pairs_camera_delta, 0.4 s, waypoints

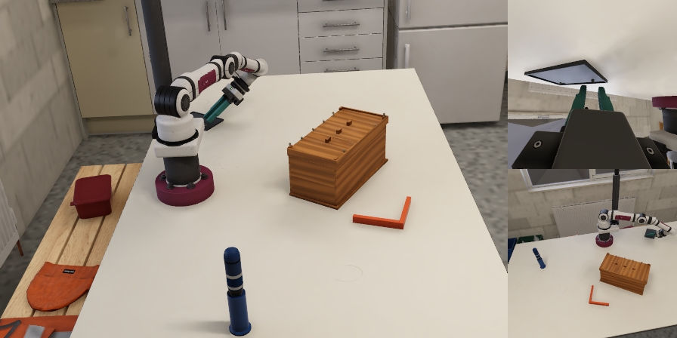R -158 -182 2261, -71 71 3, 39 43 -82, 22. Camera 975, -8 -87 -49

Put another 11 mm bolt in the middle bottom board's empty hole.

position x=-6 y=+19 z=+5 rotation rx=+0.1 ry=+1.7 rz=+1.2 grip=-12
